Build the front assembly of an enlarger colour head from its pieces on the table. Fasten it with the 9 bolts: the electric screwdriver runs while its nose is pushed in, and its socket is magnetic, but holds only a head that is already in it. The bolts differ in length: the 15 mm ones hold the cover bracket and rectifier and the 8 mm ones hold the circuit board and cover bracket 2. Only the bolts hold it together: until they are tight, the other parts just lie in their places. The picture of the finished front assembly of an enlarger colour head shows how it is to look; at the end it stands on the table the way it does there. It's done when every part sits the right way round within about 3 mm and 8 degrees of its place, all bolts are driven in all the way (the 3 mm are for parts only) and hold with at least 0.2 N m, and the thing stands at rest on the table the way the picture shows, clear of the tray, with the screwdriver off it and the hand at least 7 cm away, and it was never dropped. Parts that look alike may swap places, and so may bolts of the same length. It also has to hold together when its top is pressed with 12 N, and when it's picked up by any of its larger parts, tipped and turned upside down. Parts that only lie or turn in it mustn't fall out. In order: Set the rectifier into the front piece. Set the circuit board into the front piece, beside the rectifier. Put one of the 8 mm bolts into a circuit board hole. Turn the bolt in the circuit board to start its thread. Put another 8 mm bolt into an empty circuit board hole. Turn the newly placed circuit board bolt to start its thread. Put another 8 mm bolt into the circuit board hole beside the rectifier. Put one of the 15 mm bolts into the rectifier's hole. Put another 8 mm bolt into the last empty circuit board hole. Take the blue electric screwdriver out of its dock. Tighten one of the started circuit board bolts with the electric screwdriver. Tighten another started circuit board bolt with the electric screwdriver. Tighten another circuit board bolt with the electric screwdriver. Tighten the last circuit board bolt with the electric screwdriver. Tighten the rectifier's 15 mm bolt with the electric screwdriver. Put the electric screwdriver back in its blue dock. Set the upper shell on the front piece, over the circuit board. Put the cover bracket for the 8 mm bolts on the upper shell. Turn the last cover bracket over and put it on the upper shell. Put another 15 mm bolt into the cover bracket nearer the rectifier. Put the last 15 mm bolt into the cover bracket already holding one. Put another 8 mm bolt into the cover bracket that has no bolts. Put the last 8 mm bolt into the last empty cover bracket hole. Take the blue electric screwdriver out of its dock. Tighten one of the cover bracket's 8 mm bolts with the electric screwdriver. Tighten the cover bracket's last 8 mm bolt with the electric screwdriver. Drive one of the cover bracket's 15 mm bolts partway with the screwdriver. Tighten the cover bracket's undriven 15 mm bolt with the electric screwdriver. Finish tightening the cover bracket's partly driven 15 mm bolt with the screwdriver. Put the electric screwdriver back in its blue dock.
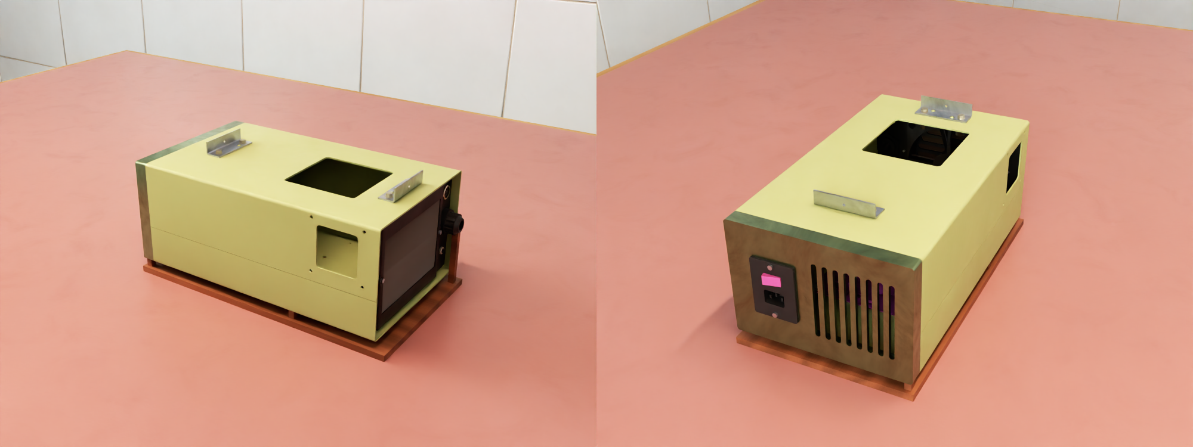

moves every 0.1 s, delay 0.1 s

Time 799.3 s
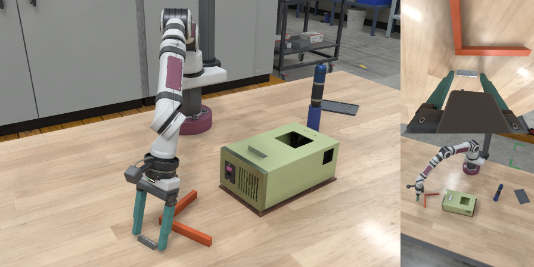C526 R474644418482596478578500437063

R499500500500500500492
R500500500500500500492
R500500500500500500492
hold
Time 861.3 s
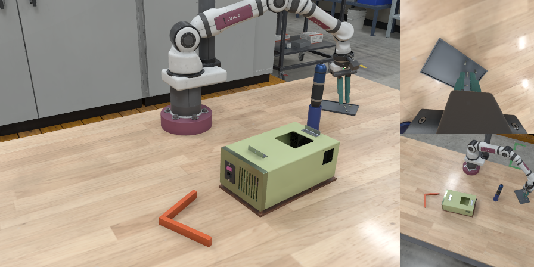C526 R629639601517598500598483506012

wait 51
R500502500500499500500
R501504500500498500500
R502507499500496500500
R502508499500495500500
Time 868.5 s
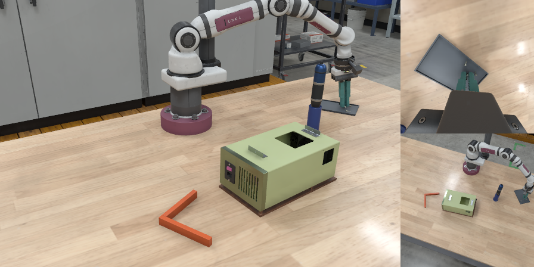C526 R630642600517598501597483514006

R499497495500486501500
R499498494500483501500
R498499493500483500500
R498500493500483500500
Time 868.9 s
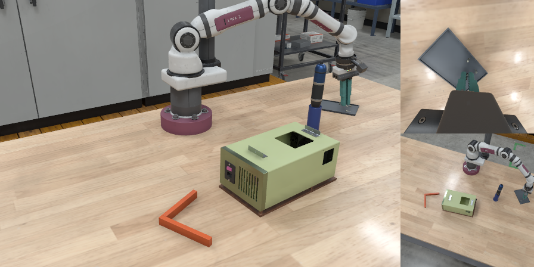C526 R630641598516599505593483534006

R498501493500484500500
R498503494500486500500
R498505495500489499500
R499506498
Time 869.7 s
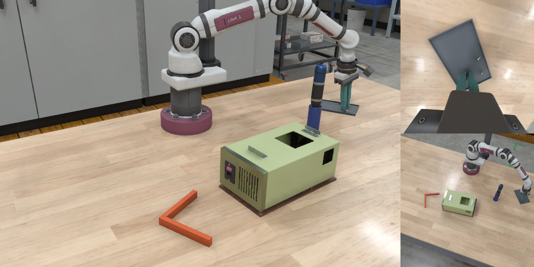C526 R628643595515598509581482556015

hold
hold
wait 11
R500499500500500500505
R500494500499500500500
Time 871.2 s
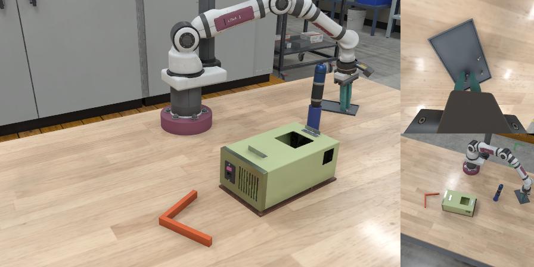C526 R628643595515598509581483556016

R500490501496500500500
R499492500490500501500
R499496499484500501500
R499500499481500499500
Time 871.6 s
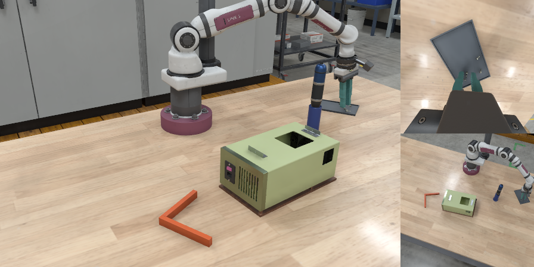C526 R628640595514599497581490557017

R499501499480500498500
R499501499480501496500
R500501499480501495500
R500501499481501494500
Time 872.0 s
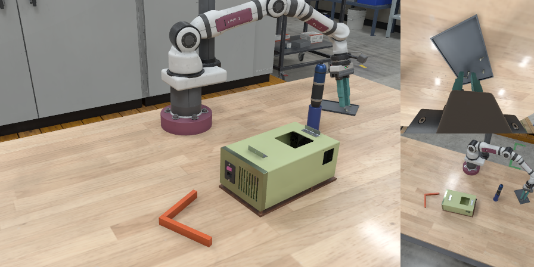C526 R628641595519593470582502558017

R500500498481501493500
R500500499482501492500
R501499499482501491500
R501499499483501490500
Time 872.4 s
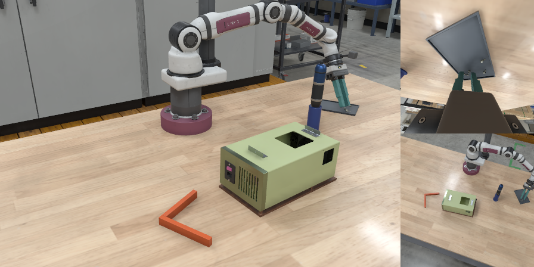C526 R628641594528580447583508555017

R500499500483500488500
R501499501484499488500
R501498501485499487500
R501498500486498487500
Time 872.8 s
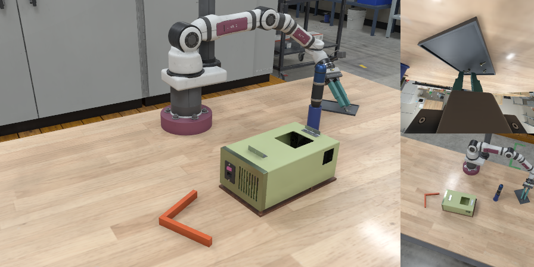C526 R629640594540561431584506554017

R501498501486498487500
R501498502489498488500
R501498501492498490500
R500499501495498495500
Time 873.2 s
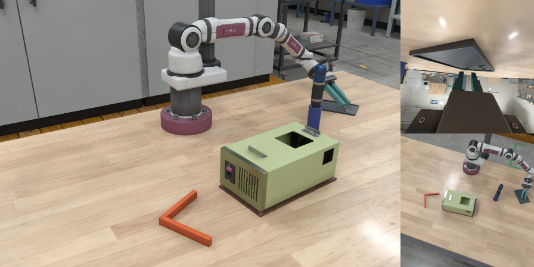C526 R629640594551542425583500556017

R500500500
hold
hold
hold
hold
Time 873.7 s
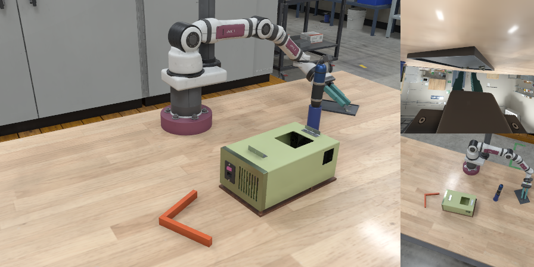C526 R629640594552540424582501557017

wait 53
R500501500
R500503500500501500500
R499506500500502500500
R499508500500503500500
R500508500
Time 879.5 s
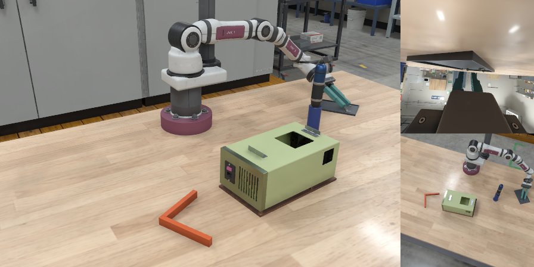C526 R629641594550540423584501555017

R500506500500501499500
R500503500500501499500
hold
hold
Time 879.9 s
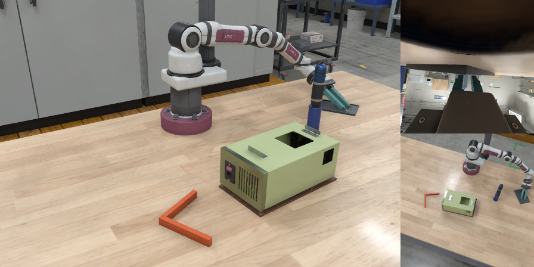C526 R629643594549539422585500553017

hold
hold
hold
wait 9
R500502500501500501483
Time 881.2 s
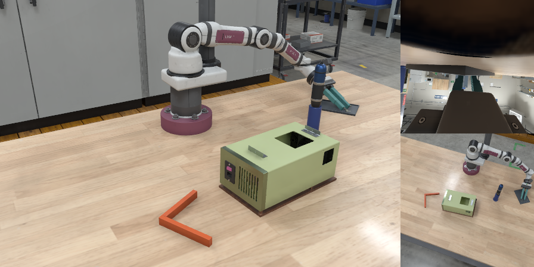C526 R629643594549539422585500553017

hold
hold
hold
hold
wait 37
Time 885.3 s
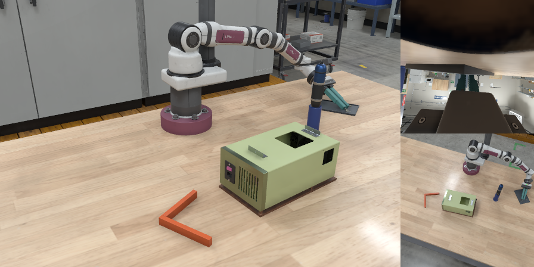C526 R629643594549539422585500553006

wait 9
R499500499
R499495499
R500488498
R500481494502502501500
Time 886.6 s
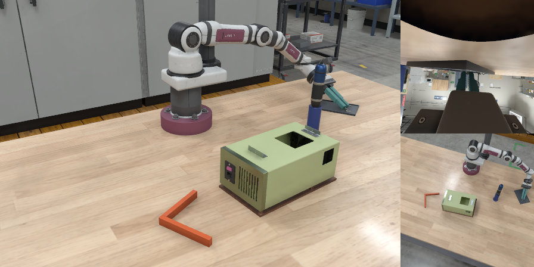C526 R629641594549540422585500553006

R498478487504505501500
R496479476508509502500
R494482468511512503500
R493484463513514504500
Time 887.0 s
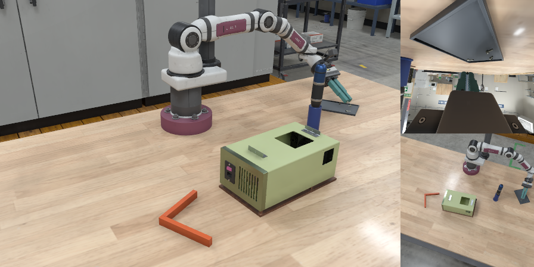C526 R628632585540549422590497544006

R492485463514514503500
R491485462514513503500
R489485461514513503500
R488485461515513503500
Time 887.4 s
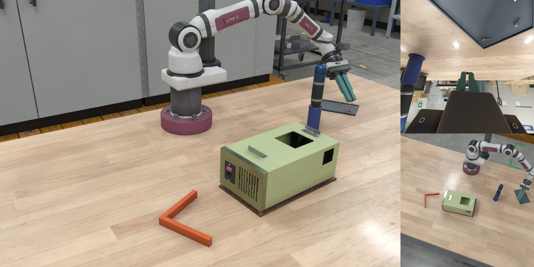C526 R624626570524565428596494526006

R487485460515513502500
R486484459515513502500
R486483458514513502500
R485483459514513502500
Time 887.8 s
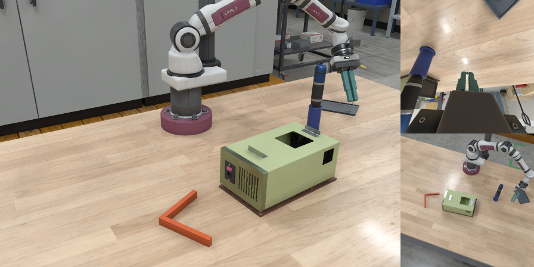C526 R619620553510580441599493507006

R484483460515512501500
R483484460515512500500
R482485459515512500500
R479486458514512500500
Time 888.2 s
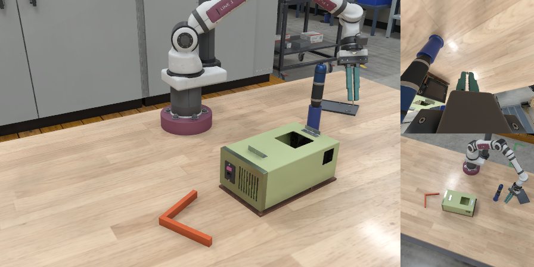C526 R612613537501591459599494488006

R477487459514512499500
R474488459514512499500
R472489460515512499500
R470489460515512498500
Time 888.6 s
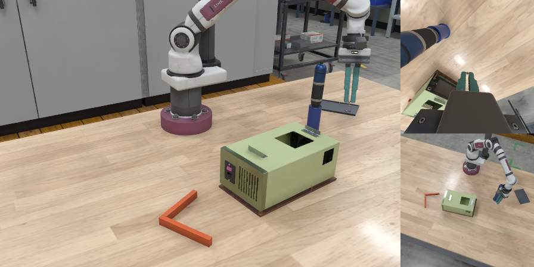C526 R602608520498598480596496471006

R470490460514511498500
R468491460514511497500
R468492461514511497500
R467491462513512497500
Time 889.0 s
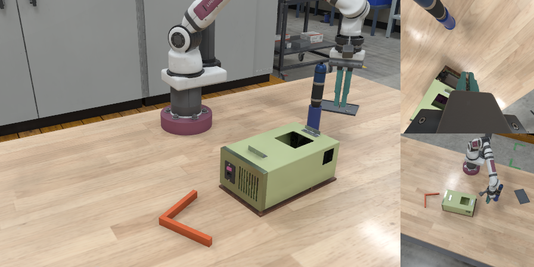C526 R590604504501600501589499455006

R467491463513512497500
R469492464513511496500
R472497468512510496500
R478505475509508496500
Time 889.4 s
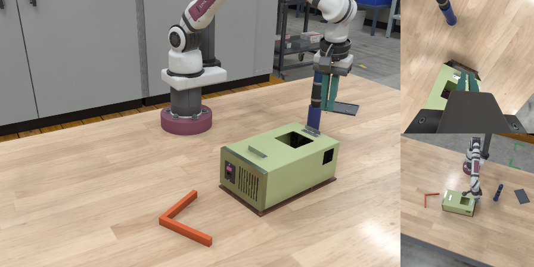C526 R577601489509598519581504442006

R484513484506505498500
R490520491502503499500
R494522496
R498520499500500500500
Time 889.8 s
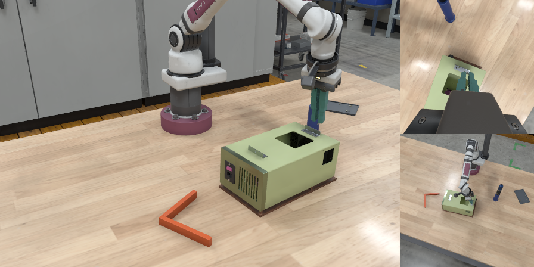C526 R572608485513596524578505438006

R500515500
hold
R500502500
hold
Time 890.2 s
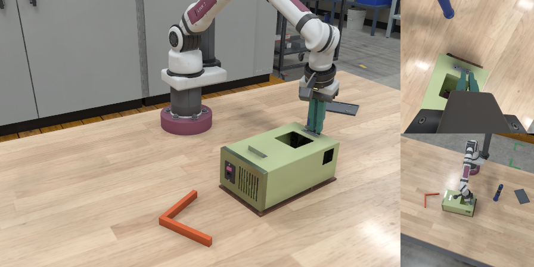C526 R572612485512596524578505438006

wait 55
R500501500499501498500
R500501500498501497500
R500501501497502496500
R500501501497501497500
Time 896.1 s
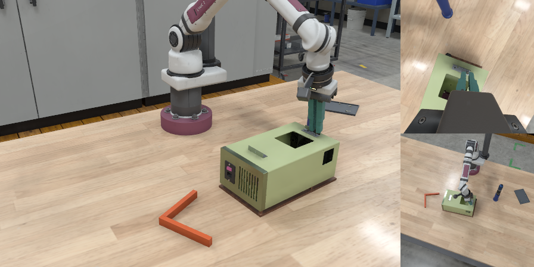C526 R572612485516596521578501437006

hold
hold
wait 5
R499500500
hold
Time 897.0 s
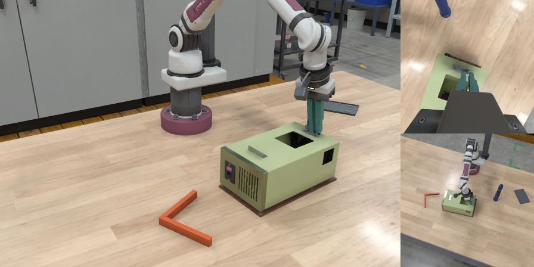C526 R572612485517596520577499437006

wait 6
R500500500500501500500
R500501500499504500500
R500501500497508500500
R500501500497507500500
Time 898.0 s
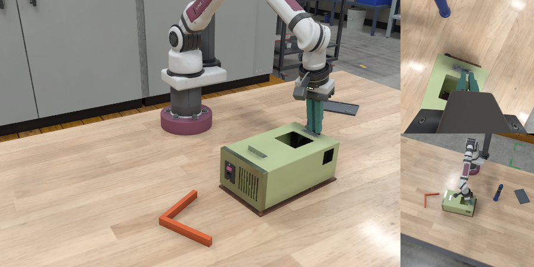C526 R572612485518597518575498434006

R500501500
R500502500500501500500
R500502500
R500503500
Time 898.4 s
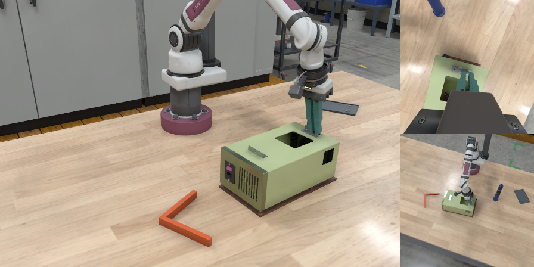C526 R572613485519597515571497430006

R500503500
R500503500
R500502500
R500502500
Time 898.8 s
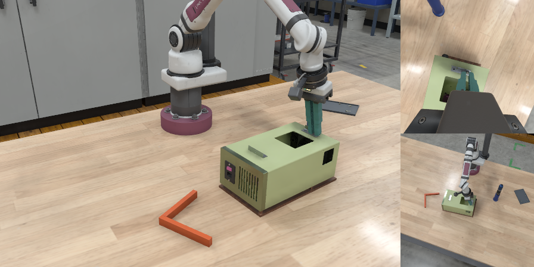C526 R572614485519597515571497430006

R500502500
R500502500
R500502500
R500502500
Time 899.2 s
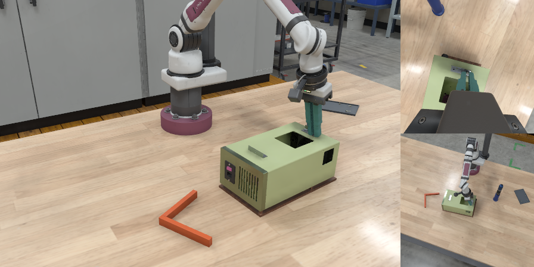C526 R572615485519597515571497430006

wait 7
R500502500499500499500
hold
R500502500501500500500
hold
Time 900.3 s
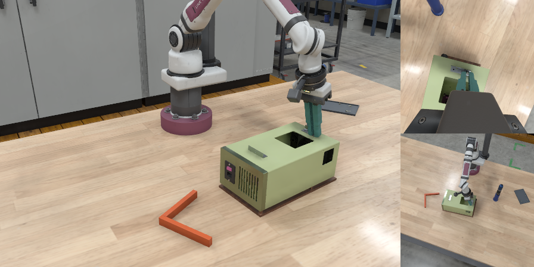C526 R572615485520597515571496430006

R500502500501500501500
R499502500500500502500
R499502500499500502500
hold
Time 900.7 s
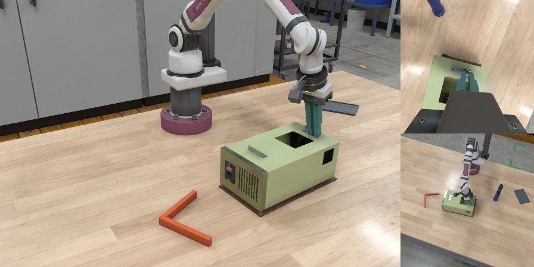C526 R572615485519597516571498430006

R499502500498500500500
hold
R500502500499500499500
R500502500501500499500
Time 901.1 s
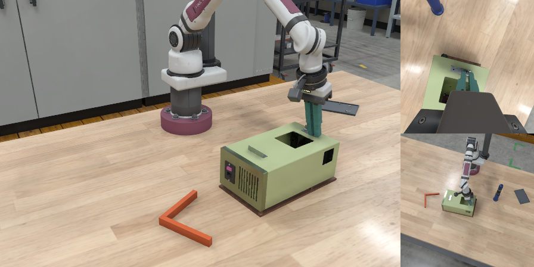C526 R572615485519597514571496430006

hold
R500502500501500501500
hold
R500502500500500501500
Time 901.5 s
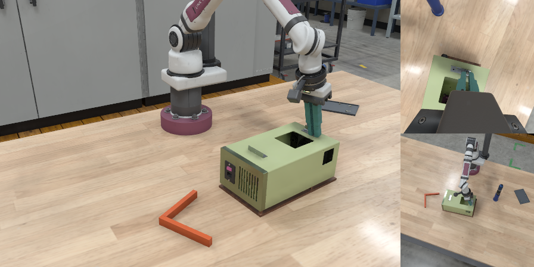C526 R572615485520597516571497430006

hold
hold
hold
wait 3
R500502500499500500515
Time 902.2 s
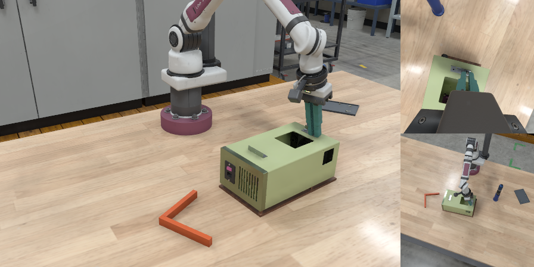C526 R572615485519597516571497430006

R500502500499500500505
hold
hold
hold
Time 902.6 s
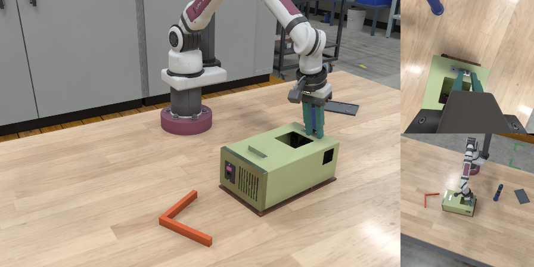C526 R572616485519597515571497430011

hold
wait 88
R500497500
R500492500
R501484501500500500503
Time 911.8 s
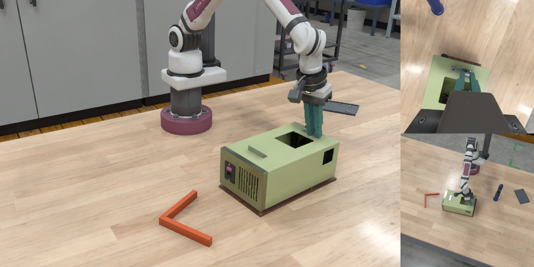C526 R572615485519597515571497430011

R503474503501500501500
R509473509500501502500
R518485521500503503496
R526498533500505505500
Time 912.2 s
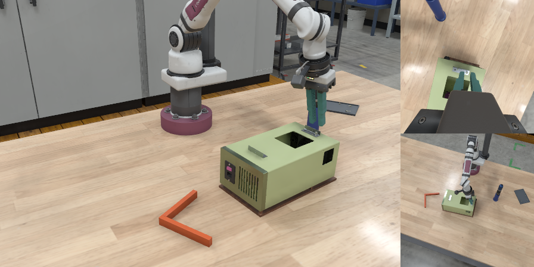C526 R575605487518597514571497429014

R531506540500506506500
R533509542500507505500
R532510543500507505500
R530510544500507504500
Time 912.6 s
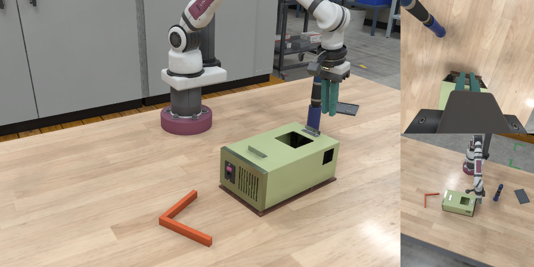C526 R587608503511599512564502423010

R529511545500506504500
R529511545500506504500
R529510545499507504500
R529511545499507503500
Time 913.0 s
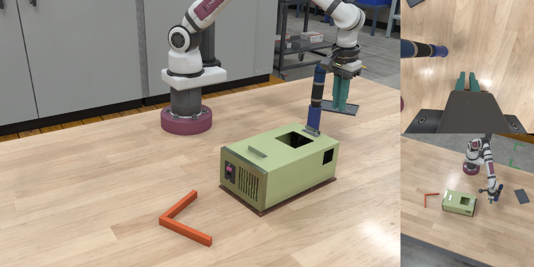C526 R599612521505599510557506418010

R529512545499507503500
R529513546499507503500
R528513546499507503500
R526514546499507502500
